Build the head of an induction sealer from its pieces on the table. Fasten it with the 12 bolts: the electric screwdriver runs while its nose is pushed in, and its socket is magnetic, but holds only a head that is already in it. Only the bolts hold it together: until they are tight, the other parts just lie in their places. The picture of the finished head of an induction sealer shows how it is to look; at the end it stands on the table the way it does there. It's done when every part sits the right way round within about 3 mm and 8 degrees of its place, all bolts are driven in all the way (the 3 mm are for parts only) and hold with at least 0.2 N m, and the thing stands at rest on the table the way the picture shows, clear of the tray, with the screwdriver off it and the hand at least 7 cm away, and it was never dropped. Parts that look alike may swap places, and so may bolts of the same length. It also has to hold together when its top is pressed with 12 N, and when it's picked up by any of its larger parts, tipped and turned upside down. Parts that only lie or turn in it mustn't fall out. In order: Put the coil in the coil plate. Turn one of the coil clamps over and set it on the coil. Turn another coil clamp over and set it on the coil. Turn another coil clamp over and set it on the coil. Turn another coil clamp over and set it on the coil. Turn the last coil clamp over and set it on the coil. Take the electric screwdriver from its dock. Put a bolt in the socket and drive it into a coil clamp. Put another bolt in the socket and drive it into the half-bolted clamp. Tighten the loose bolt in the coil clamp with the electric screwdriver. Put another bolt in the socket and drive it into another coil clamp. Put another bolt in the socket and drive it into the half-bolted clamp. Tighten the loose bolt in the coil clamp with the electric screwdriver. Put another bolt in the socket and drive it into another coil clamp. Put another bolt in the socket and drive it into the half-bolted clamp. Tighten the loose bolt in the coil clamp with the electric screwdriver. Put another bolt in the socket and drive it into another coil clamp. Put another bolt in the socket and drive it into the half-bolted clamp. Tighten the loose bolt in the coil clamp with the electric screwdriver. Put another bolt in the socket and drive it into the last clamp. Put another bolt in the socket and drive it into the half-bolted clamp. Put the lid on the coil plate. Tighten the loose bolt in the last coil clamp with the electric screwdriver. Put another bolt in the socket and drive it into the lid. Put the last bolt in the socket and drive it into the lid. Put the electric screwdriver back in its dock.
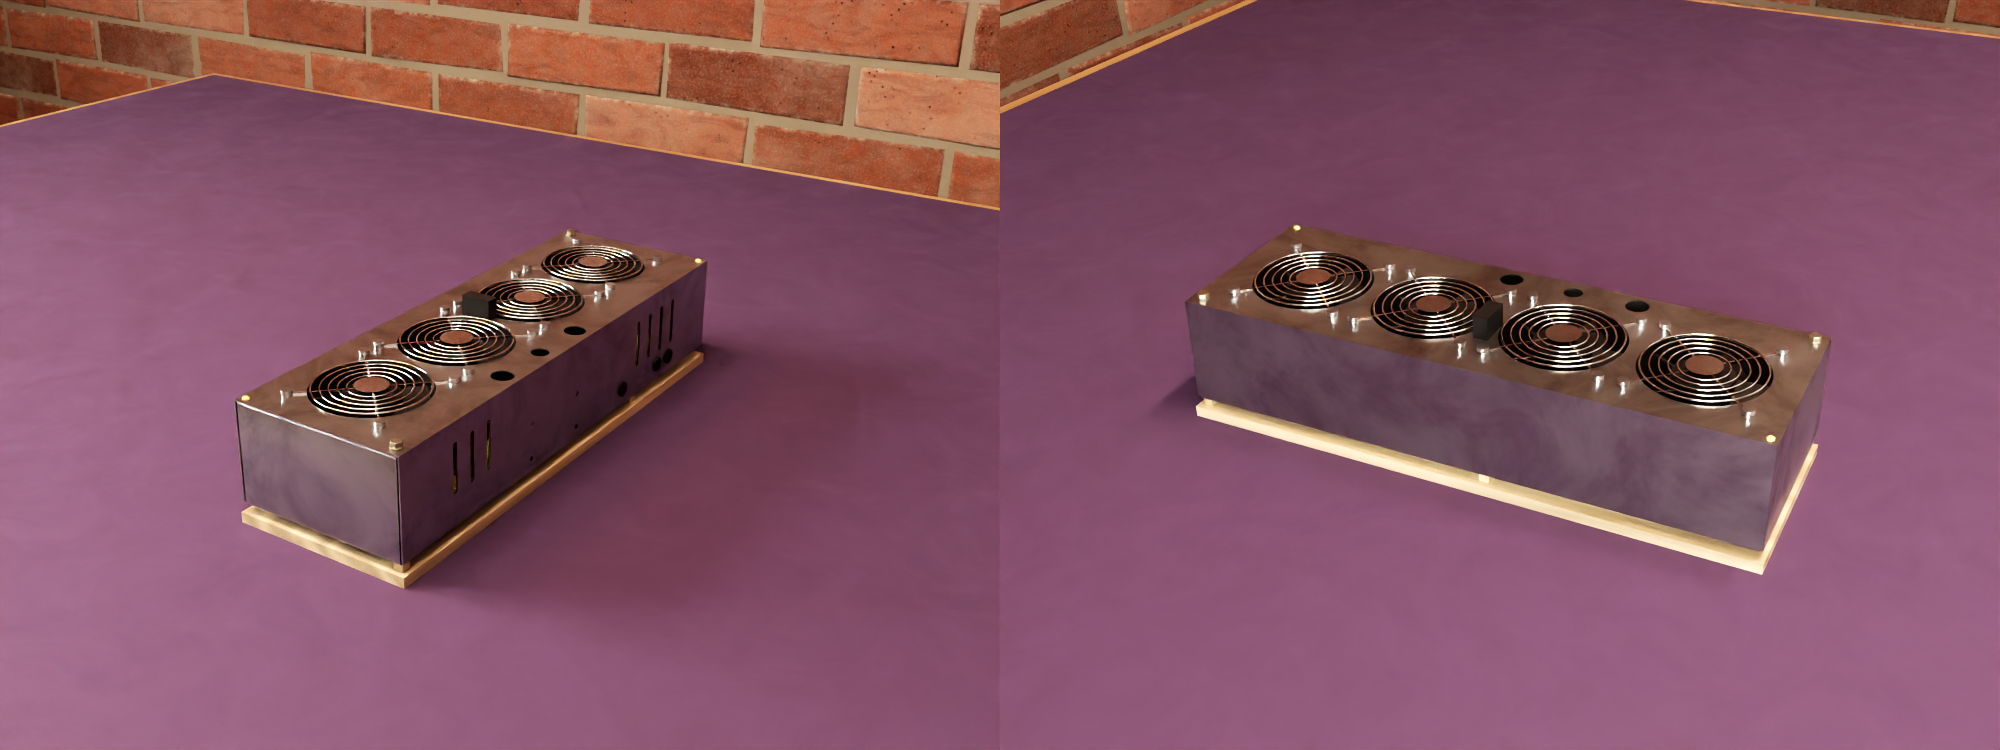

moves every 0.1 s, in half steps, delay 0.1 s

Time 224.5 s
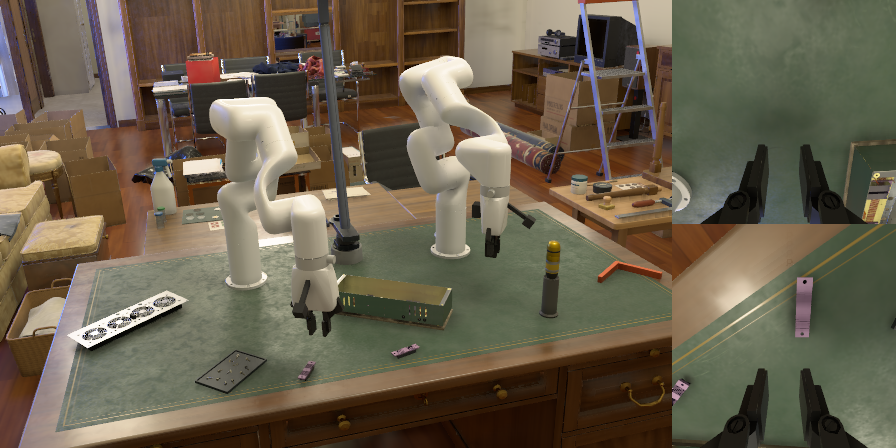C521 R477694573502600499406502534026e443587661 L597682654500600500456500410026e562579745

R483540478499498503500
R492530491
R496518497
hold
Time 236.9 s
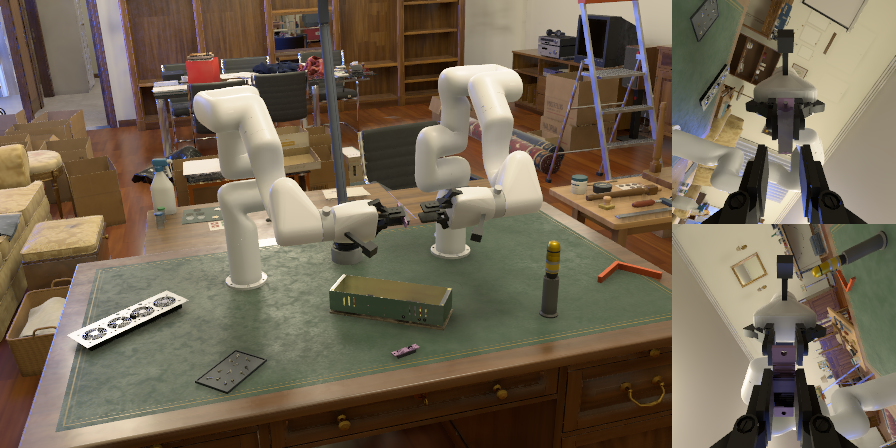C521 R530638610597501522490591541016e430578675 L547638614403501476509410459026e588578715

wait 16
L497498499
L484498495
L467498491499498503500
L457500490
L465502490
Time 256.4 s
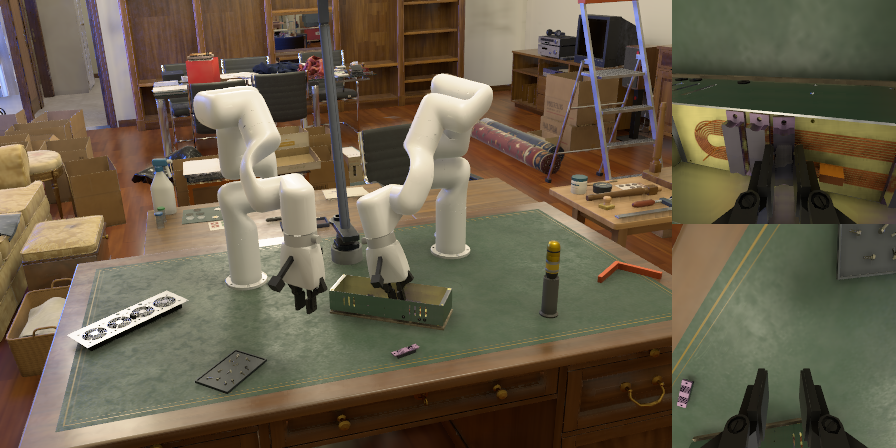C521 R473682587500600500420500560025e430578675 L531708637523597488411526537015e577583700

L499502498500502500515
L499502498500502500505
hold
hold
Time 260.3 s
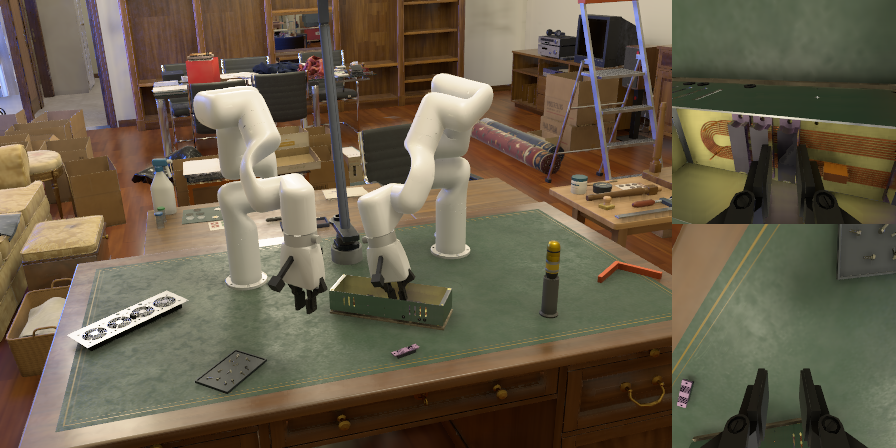C521 R473682587500600500420500560025e430578675 L531706636523597488411526538020e578583701

R489476485500504500500 L494460501
R475478473500508500500 L496440497
R465484467500510500500 L502434483501506502500
R468492472500510500500 L500444454507516505500
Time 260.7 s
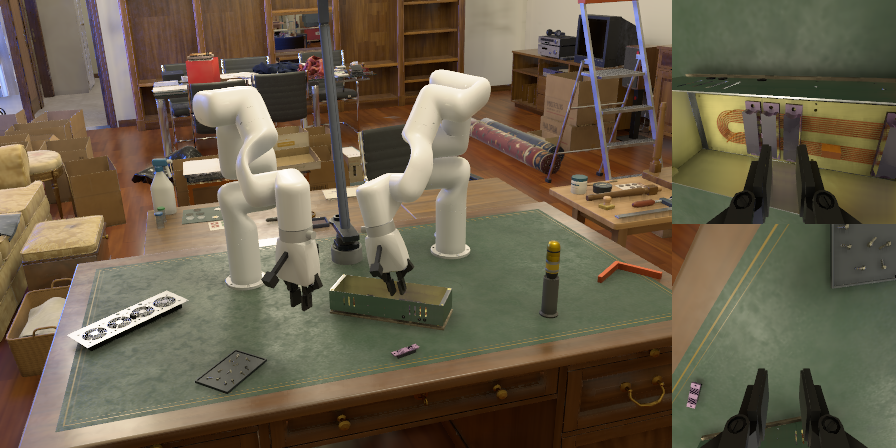C521 R469678583500600499423500564025e430579674 L531696636522597487412525539020e577579709

R473496476500508500500 L500460427513526507506
R474502478500508500500 L502478409514532508500
R470504471500508500500 L502488409511534508500
R469512469500510500500 L502498426510526506500
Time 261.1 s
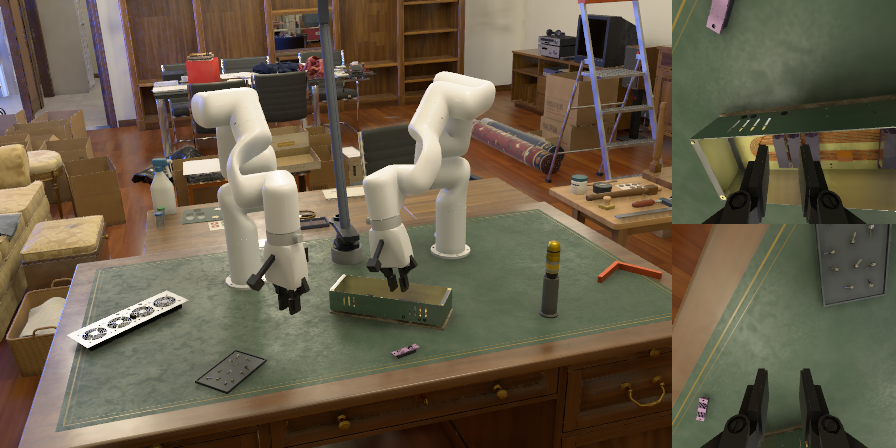C521 R463677577500600499427501568025e429579672 L531690619515599491421517559026e581583700

R470522471500510500500 L497502442507520505500
R479522480500506500500 L498500455505516504500e515524462
R493520492 L497500458503516505500
L496502445504520507500
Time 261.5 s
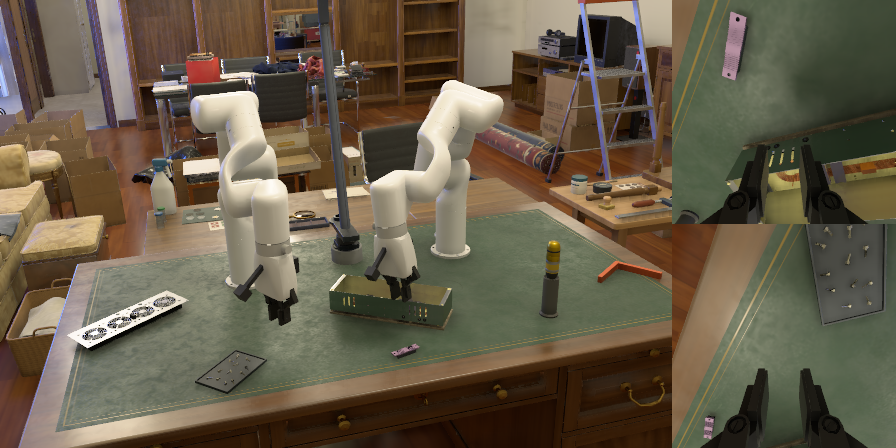C521 R459682573500600500430500571025e430581668 L531690609510599494429511569026e584588691

L496508424507526508500
R500500500 L499520409508532509500
L498530407509534511500
L501544428508526509500
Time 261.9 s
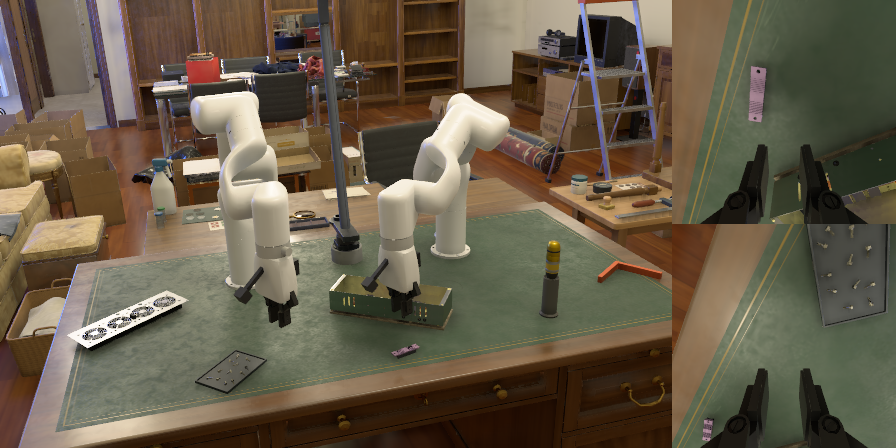C521 R459682573500600500430500571025e430581668 L530693592503600498445503583026e585600677

L498546455503518505500
L495540480499510503500
L500524491
L501512497
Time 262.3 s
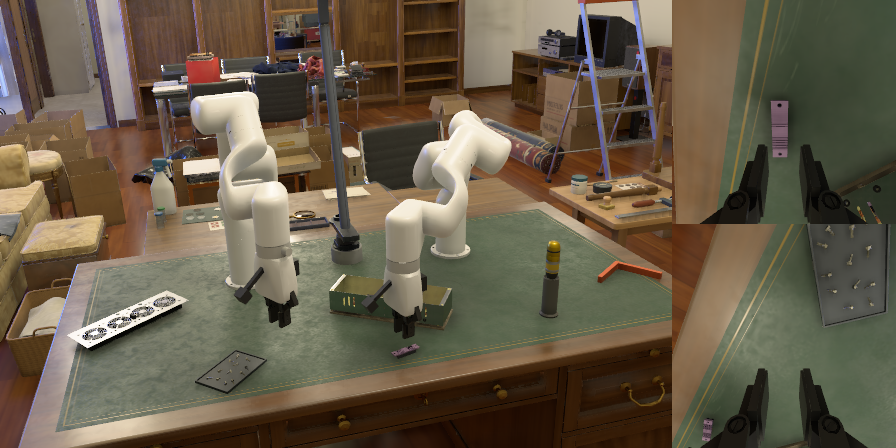C521 R459682573500600500430500571025e430581668 L531701585500600500452500588026e585608671

hold
hold
hold
hold
hold
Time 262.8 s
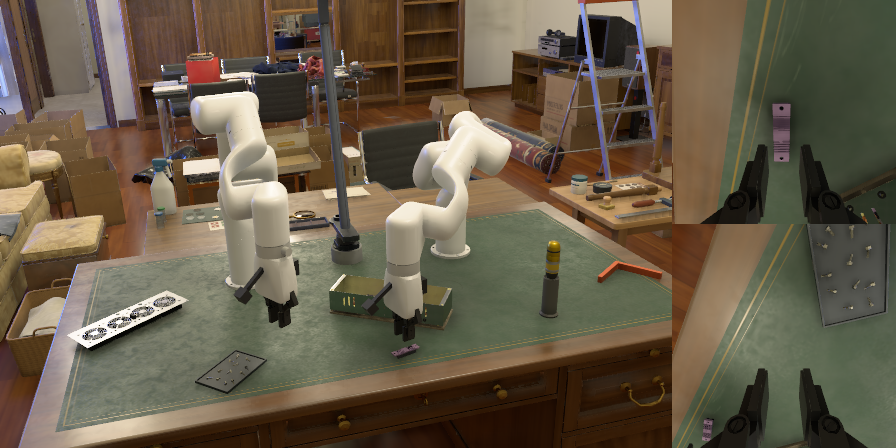C521 R459682573500600500430500571025e430581668 L530702585500600500452500587026e585608671

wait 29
L500506500
L502518499
L504532500
L504542500500502500500
L502538499
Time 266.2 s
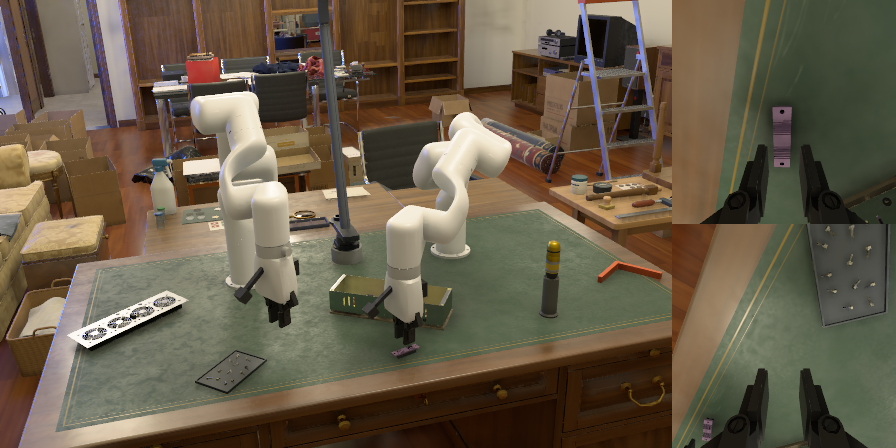C521 R459682573500600500430500571025e430581668 L531706585500600500452500587026e585610670

L500530500
L502518499
hold
hold
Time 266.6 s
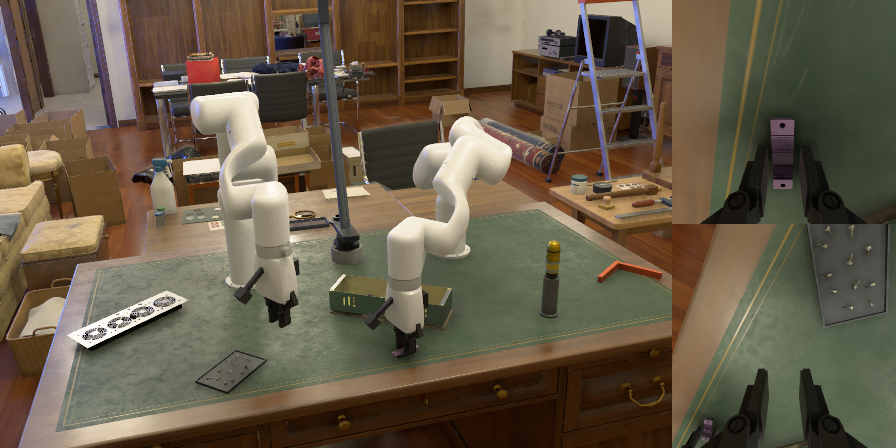C521 R459682573500600500430500571025e430581668 L531711585500600500452500588026e585612669

hold
L500498500500500500474
hold
hold
hold
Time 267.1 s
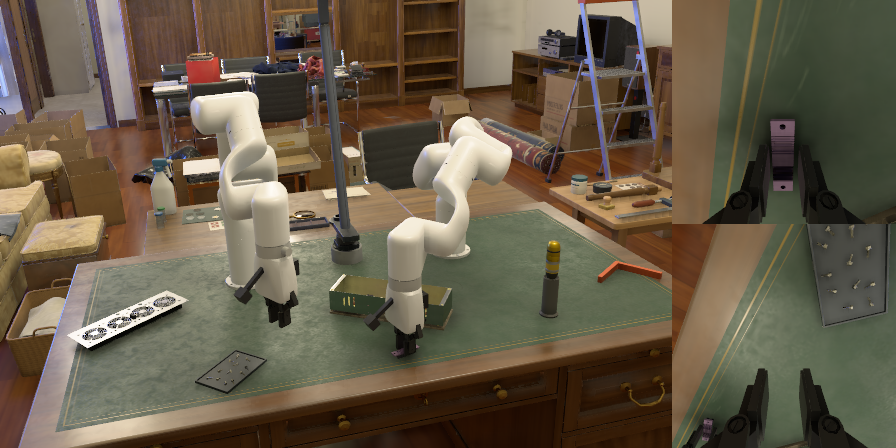C521 R459682573500600500430500571025e430581668 L531711585500600499452501588017e585612669

hold
hold
hold
hold
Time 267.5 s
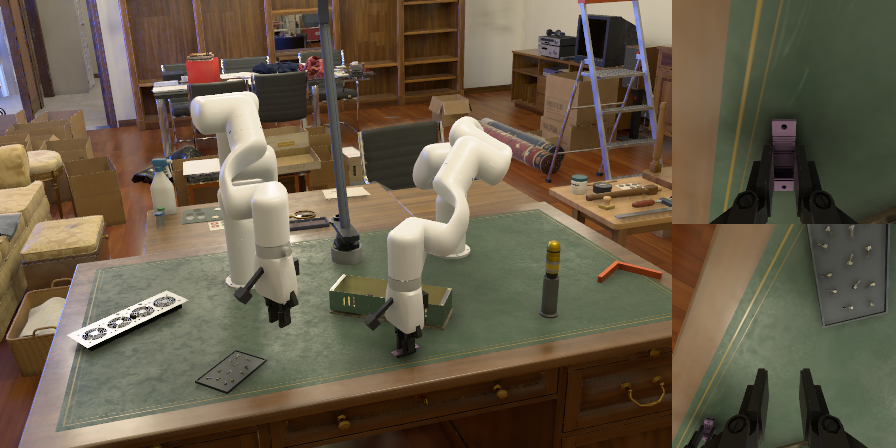C521 R459682573500600500430500571025e430581668 L531711585500600500452500588016e585612669

hold
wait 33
L500502500e484492504
Le465482511
L500502500500500500500e453478515
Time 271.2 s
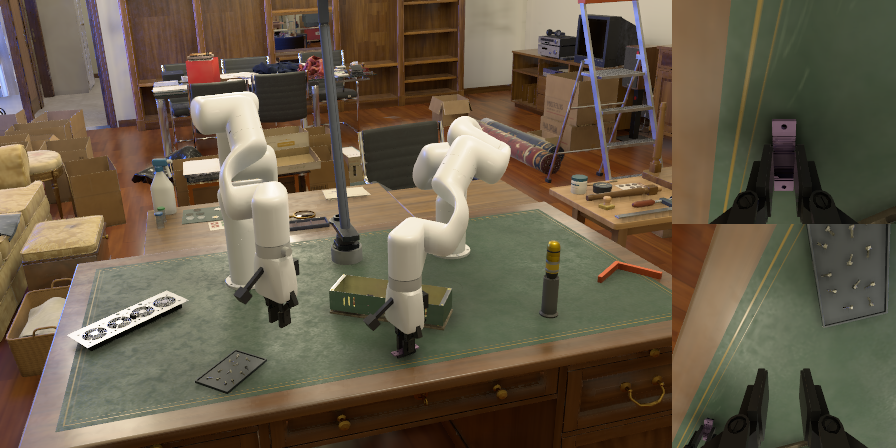C521 R459682573500600500430500571025e430581668 L531711585500600500452500588016e581610670

Le450480517
Le450482517
L500500500e459488514
hold
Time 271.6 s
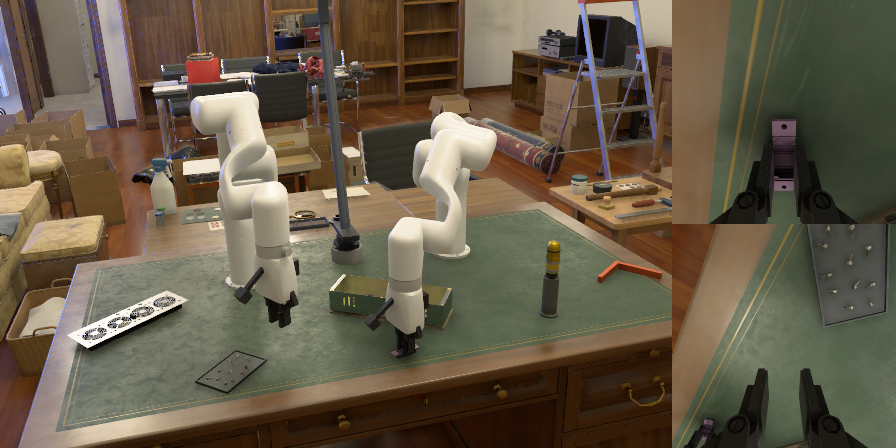C521 R459682573500600500430500571025e430581668 L531711585500600500452500588016e572607673

hold
hold
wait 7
R504498503501500497500 L500496500
R516490505502496487500 L500482500499496503500
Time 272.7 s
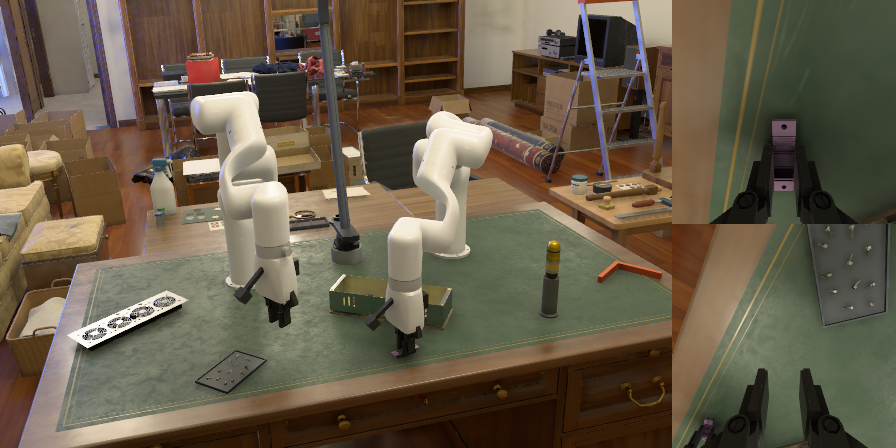C521 R459682573500600500430500571025e429581668 L531711585500600500452500588016e571607673

R532480507505492476500 L503460501499490510500
R547468510507486464500 L505434504497474523500
R558460513508482454500 L510418510497458539500
R562452513506482449500 L510414513499448551500
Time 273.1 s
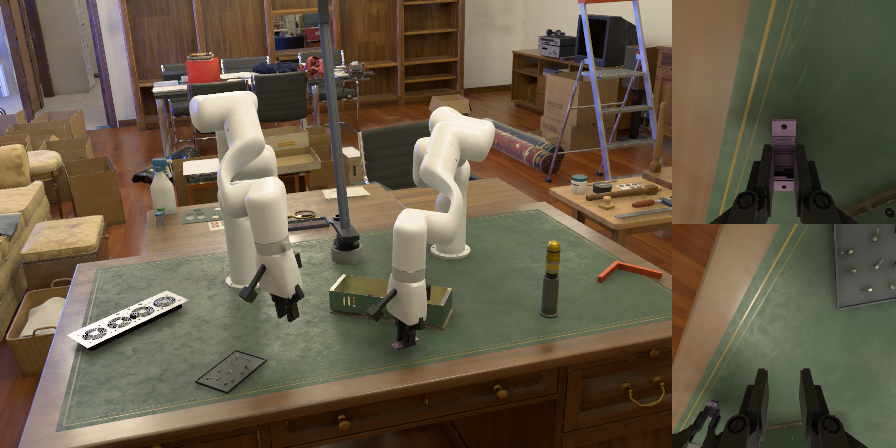C521 R466677575519598504426511566025e428580669 L532702586490599497442496581016e577599679

R567450517505482444500 L514414517505442557500
R567450517504482442500 L513414518512440562500
R569450516503482443500 L511412519516442565500
R568450515501484444500 L512416516521448566500
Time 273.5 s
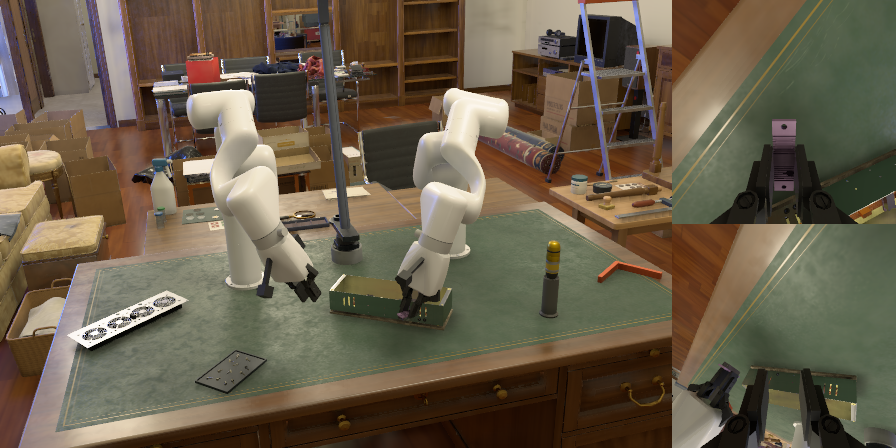C521 R480668578552585512427537557025e426580669 L534684589455589489421466552016e588589691

R566448516500484443500 L511414515527450568500
R563448515499486441500 L514412513532454569500
R564446512497488442500 L512414514535460570500
R568446515496488440500 L515412514540464571500
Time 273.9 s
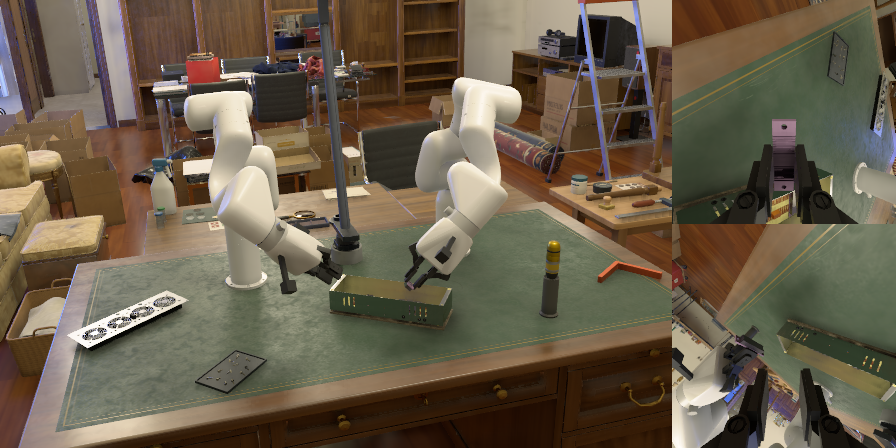C521 R493657581578559518441563550025e425581667 L537667592425563482434426515016e594584699

R563448515494490441500 L515410514543470572500
R563450515495494443500 L515410514543478572500
R566454516495496446500 L517416514544484569500
R568460519496496452500 L516428512539490561500
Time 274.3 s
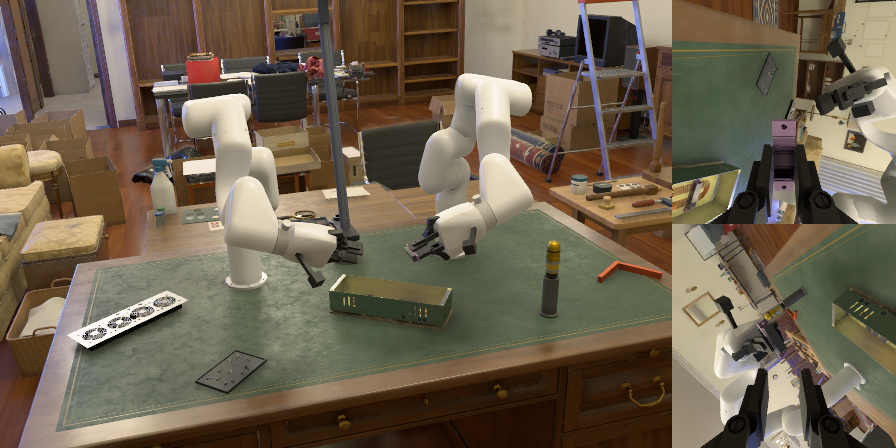C521 R506646584594526522466583544025e425583663 L540650595407528477476405480016e599583703

R568466519495498459500 L513440511533494550500
R566474520497500470500 L507460508522498536500
R561486518498500480500 L505474504514500524500
R546492513 L502486503
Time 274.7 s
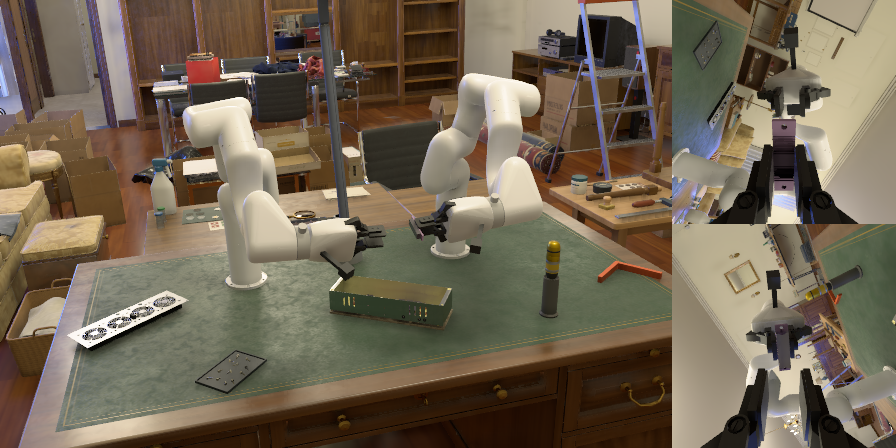C521 R520640588597503523488591541025e427584659 L542639597403503476507408461016e601584704

R529498507
hold
R506500503502500499500
hold
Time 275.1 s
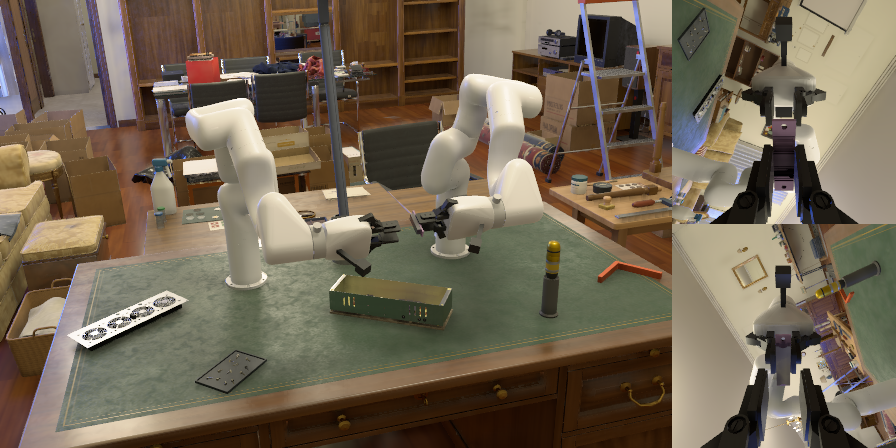C521 R525639590597500523490591541025e428585659 L542638597403500477510409459016e602584704

hold
hold
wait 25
R504500503
R515500503
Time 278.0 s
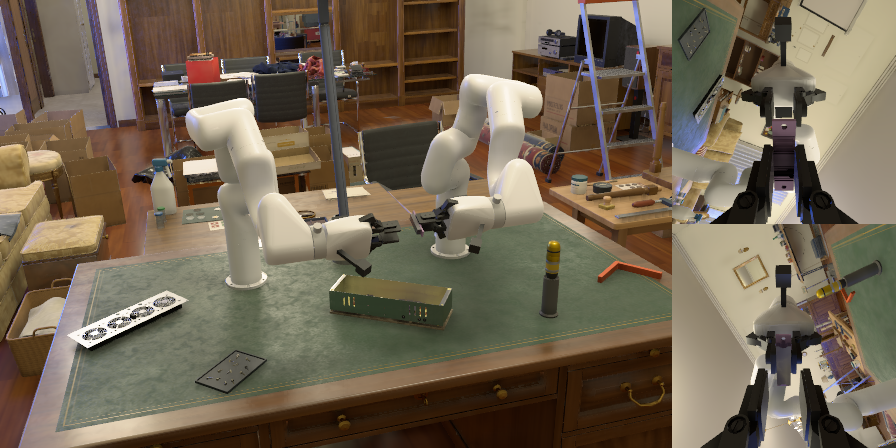C521 R525639590597500523490591541025e428585659 L542638597403500477510409459016e602584704

R528500505
R537500509498498501500
R536500507
R534498508
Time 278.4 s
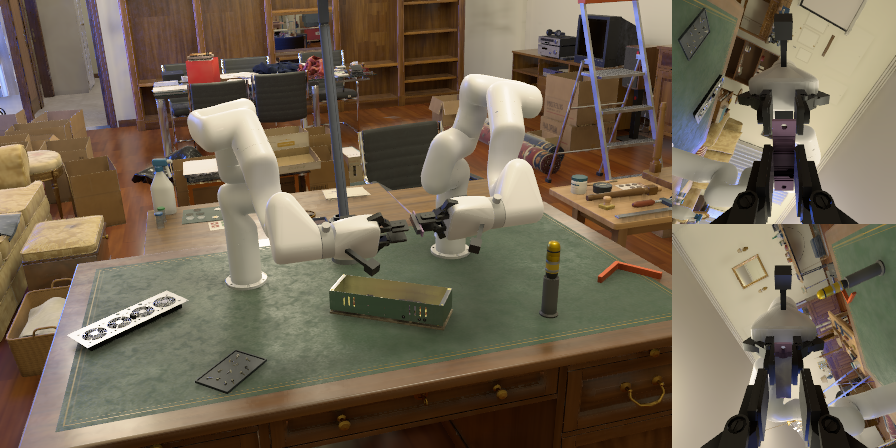C521 R531639591597500524490591540025e429585658 L542638597403500477510409459016e602584704

R526502506
R518500504
R515500506
hold
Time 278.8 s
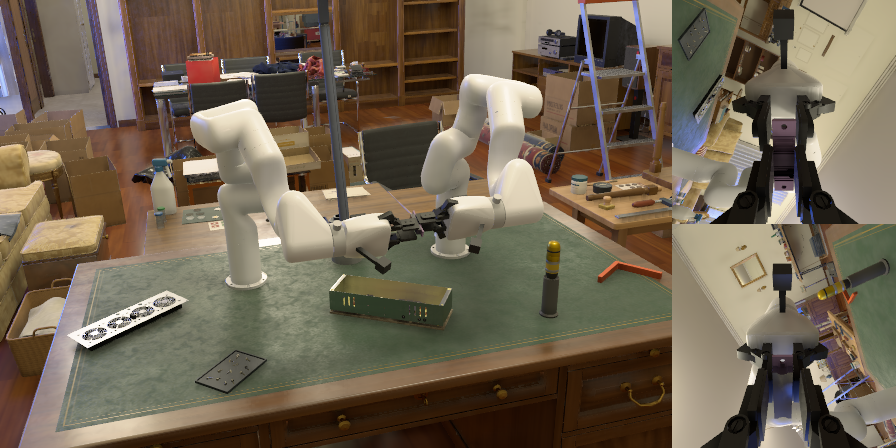C521 R536639592597500524490591541025e431586658 L542638597403500477510409459016e602584704

hold
R499500498500500500474
hold
hold
R500500500
